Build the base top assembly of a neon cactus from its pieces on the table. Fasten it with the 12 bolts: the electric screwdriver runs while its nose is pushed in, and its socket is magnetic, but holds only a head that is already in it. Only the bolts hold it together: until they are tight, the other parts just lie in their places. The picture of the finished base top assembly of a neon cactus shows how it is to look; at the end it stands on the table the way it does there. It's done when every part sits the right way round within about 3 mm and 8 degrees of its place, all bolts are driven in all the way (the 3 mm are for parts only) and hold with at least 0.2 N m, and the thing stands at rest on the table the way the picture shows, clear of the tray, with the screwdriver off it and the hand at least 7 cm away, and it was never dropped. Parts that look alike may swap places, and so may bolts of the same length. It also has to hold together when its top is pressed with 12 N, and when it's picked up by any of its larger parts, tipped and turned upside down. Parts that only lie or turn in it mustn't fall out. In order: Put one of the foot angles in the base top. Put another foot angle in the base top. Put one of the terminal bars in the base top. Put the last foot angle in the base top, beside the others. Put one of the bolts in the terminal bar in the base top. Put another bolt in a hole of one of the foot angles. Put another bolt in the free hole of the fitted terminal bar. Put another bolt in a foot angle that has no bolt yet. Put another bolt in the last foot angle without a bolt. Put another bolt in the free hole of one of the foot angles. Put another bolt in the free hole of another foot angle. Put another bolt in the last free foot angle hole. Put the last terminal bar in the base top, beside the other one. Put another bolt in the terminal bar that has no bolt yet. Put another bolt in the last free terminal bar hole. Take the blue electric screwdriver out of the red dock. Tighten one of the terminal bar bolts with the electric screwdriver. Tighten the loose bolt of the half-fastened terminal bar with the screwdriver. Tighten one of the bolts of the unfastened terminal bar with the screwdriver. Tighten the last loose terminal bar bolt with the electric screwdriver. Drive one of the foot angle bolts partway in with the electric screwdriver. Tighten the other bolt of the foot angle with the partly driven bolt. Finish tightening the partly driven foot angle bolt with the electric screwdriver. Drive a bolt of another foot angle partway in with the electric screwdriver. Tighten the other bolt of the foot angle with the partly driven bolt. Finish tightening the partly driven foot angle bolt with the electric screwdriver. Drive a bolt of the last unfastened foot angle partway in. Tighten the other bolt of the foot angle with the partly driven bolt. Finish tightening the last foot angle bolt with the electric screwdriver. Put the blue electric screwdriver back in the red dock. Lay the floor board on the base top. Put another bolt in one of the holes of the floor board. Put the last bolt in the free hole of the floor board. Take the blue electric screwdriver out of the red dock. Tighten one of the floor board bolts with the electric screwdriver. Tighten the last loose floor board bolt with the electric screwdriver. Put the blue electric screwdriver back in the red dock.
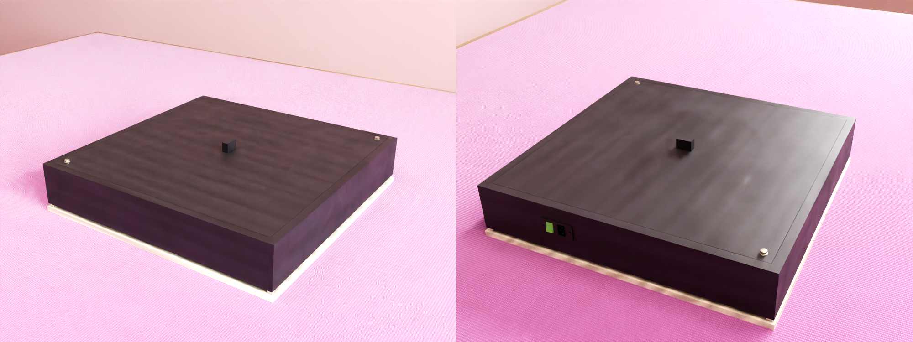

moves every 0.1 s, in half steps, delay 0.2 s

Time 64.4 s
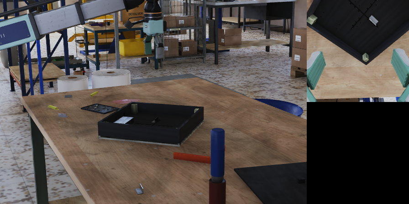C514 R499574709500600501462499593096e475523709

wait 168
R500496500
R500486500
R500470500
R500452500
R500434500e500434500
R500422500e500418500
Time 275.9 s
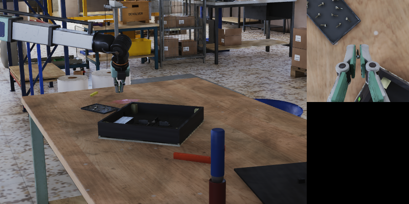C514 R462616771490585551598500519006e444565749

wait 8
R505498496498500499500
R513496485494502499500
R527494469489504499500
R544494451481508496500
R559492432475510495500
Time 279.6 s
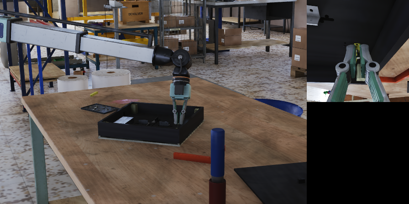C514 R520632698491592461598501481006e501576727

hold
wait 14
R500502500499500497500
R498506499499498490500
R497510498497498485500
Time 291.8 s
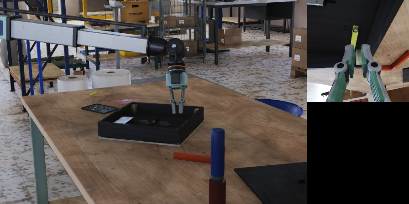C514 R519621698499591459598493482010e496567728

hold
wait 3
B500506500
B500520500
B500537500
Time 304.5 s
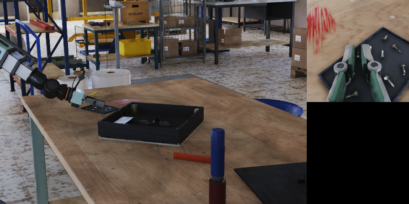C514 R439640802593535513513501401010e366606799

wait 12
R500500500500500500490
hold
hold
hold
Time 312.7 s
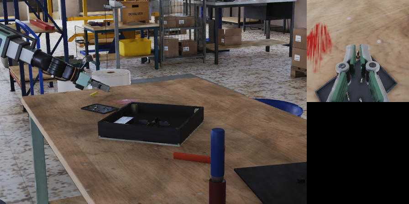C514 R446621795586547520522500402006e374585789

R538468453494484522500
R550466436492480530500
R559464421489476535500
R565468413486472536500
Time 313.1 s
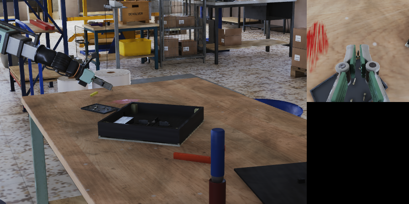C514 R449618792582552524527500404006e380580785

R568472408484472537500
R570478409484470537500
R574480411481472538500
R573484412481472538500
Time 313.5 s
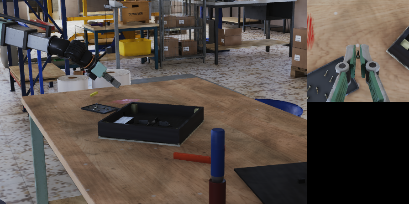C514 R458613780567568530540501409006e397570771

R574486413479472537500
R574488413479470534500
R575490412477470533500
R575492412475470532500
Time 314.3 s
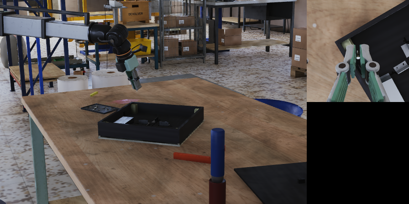C514 R482609751526593526568502427006e441555747

R575506409468470528500
R574508411467470525500
R574512413467470525500
R575520412466472524500
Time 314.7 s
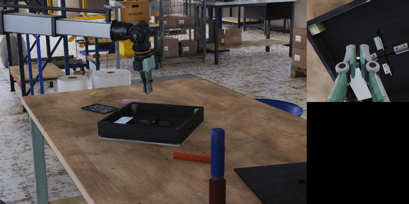C514 R493610737508599513578502438006e463553739

R574532411467472522500
R566548420469474519500
R555560432473478515500
R537562454
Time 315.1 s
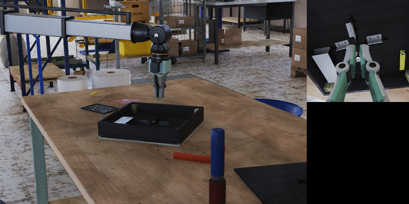C514 R505613723494600496586503450006e482554735

R521556475
R509544489
R502534497
R500522500
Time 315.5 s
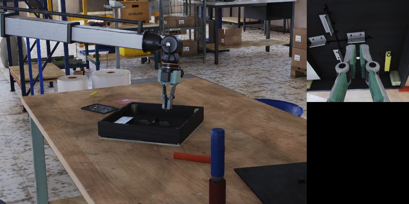C514 R511622716490599486590503456006e493563733

R500514500
hold
hold
hold
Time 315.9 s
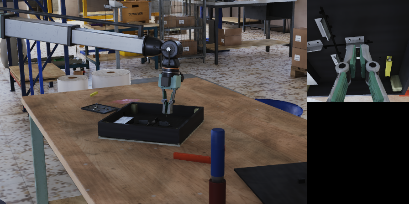C514 R511626716490599486590503456006e493567733

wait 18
R500508500
R501516498
R503524499
R503526499
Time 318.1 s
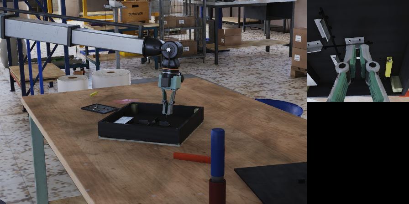C514 R511627716490599486590503456006e493568733

R503526499
R503526499
R503522499
R500520500
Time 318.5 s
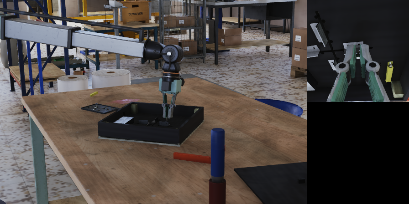C514 R511631716490599486590503456006e493571732

R500512500
hold
hold
hold
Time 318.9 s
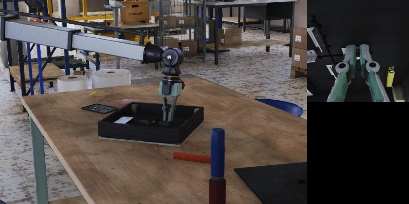C514 R511634716490599486590503456006e494574732

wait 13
R500500500504500500500
hold
hold
hold
hold
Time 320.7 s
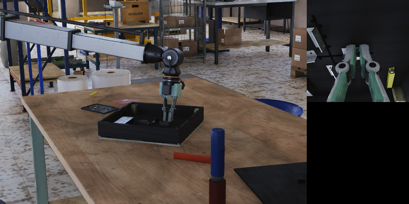C514 R511634716490599487590503456006e494574732

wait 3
R500502500
hold
R500504500
R500504500
R500504500
R500504500
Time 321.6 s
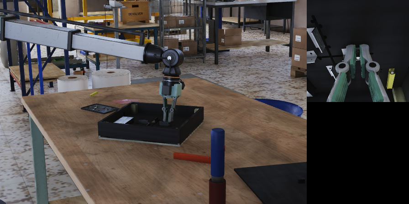C514 R511634716490599488590504456006e494574731

R500504500
R500504500
R500504500
R500504500
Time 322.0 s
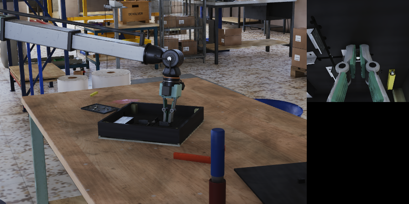C514 R511634716490599488590504456006e494575731

R500504500
R500504500
R500504500
R500504500
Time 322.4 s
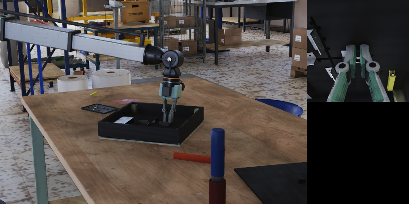C514 R511635716490599488590504456006e494575731

R500504500
R500504500
R500504500
R500504500
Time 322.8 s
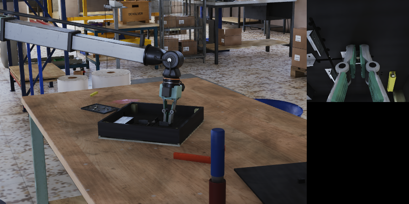C514 R511636716490599488590504456006e494576731

R500504500
hold
R500500500
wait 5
R500500500500500500514
R500500500500500500504
hold
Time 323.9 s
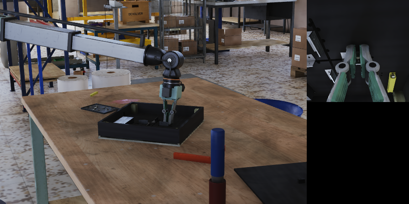C514 R511636716490599488590504456006e494576731

hold
hold
hold
hold
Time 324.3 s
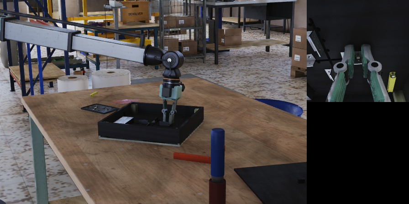C514 R511636716490599488590504456010e494576731

hold
hold
hold
hold
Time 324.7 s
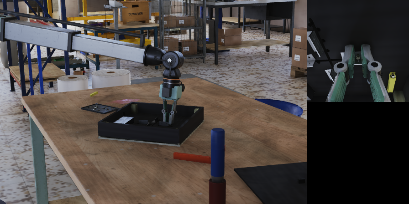C514 R511636716490599488590504456011e494576731

hold
hold
hold
hold
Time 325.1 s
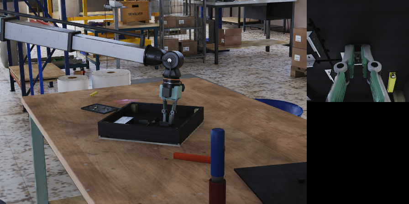C514 R511636716490599488590504456011e494576731

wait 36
R500498500
R500496500
R500490500
R500484500
R500474500
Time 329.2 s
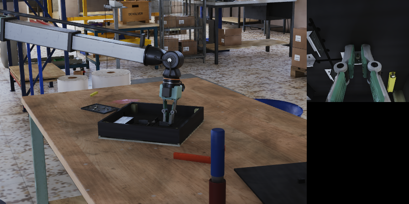C514 R511636716490599488590504456011e494576731

R500462500
R500444500
R499422502
R499412502
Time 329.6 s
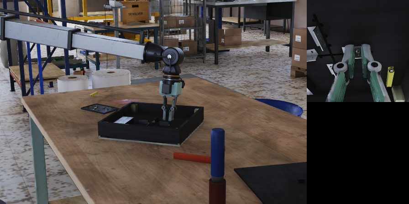C514 R511632716490599488590504456010e494573731

R500418504
R501438503
R501464503
hold
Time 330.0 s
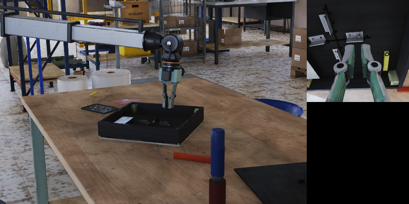C514 R511619716490599488590504456011e493562732

hold
hold
hold
hold
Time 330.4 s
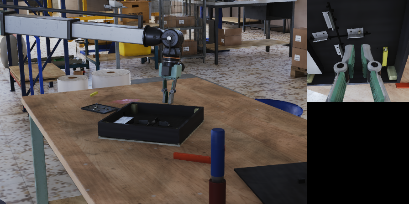C514 R511616717490599488590504456011e494558732

hold
B500495500
B500483500
B500467500
B499453500
B499445500
B500443500
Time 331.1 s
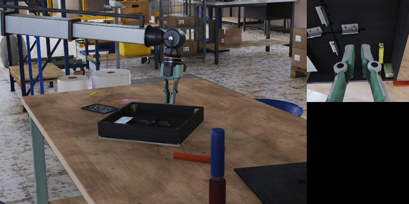C514 R514616711490599488590504456010e496558726

B500446500
B500455500
B500470500
B500487500
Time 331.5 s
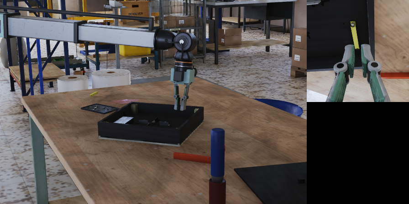C514 R522616689490599488590504456010e504558705

hold
hold
hold
hold
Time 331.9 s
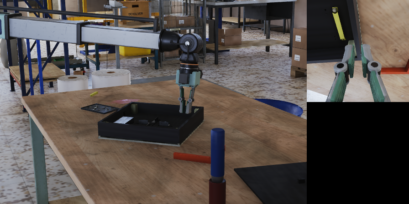C514 R525616681490599488590504456010e508558697

hold
hold
hold
hold
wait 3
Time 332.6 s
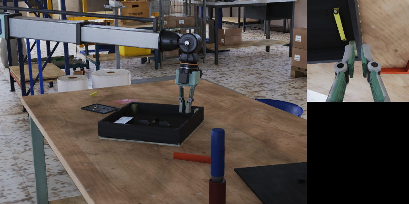C514 R525616682490599488590504456010e507558698

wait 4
R500496500
R500490500
R498486503500496500500
R494484506503492499500
R490488513504484498500
R486490517506478497500
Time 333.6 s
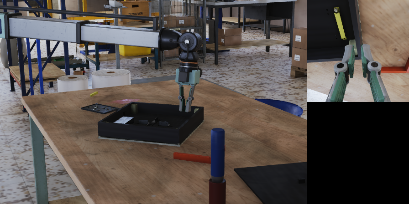C514 R525614682490599488590504457010e507557698

R482492524508468498500
R478492531509460496500
R475494536511456497500
R471496539513452498500
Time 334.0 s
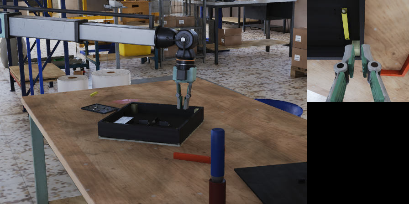C514 R523613685493599490595504469010e504555699

R471498539513452498500
R471498539514450499500
R470498536513450501500
R470496536513450501500
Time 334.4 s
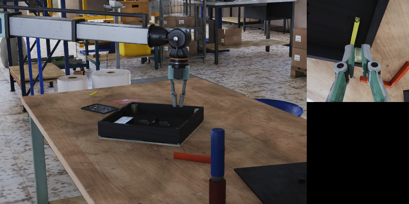C514 R519612691496600495600503493010e498554702

R470498536513450501500
R471498539512452502500
R471500539512452502500
R471500539513452505500
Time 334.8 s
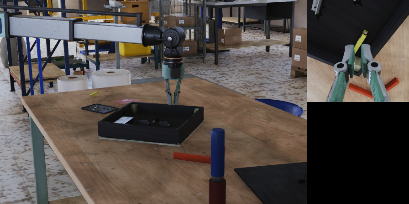C514 R514612696497600501598503520010e493554704

R469502538513450505500
R469500538512450507500
R469502538512450507500
R469500538512450507500
